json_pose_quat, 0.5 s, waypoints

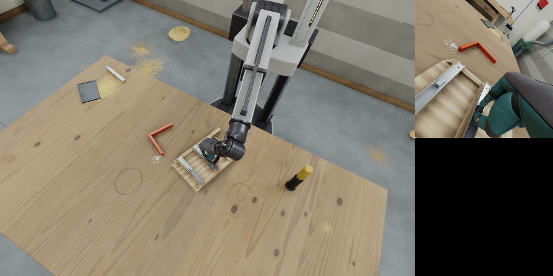R 678 51 49, -2 0 -100, -30 -95 1, 0, tips 15 35 122, 16 63 122, 7 32 70, -8 28 64, -17 31 57. Base. Camera 1120 234 943, -50 -21 -84, -50 86 7
{"arm": {"position": [0.678, 0.051, 0.049], "rotation": [0.001, 0.988, -0.153, -0.011], "gripper": 0.000, "thumb": [0.015, 0.035, 0.122], "index": [0.016, 0.063, 0.122], "middle": [0.007, 0.032, 0.070], "ring": [-0.008, 0.028, 0.064], "little": [-0.017, 0.031, 0.057]}, "base": [0.000, 0.000, 0.000]}

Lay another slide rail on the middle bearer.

{"arm": {"position": [0.678, 0.052, 0.047], "rotation": [0.003, 0.988, -0.154, -0.012], "thumb": [0.017, 0.046, 0.117], "index": [0.017, 0.051, 0.119], "ring": [-0.008, 0.028, 0.063], "little": [-0.016, 0.030, 0.058]}}
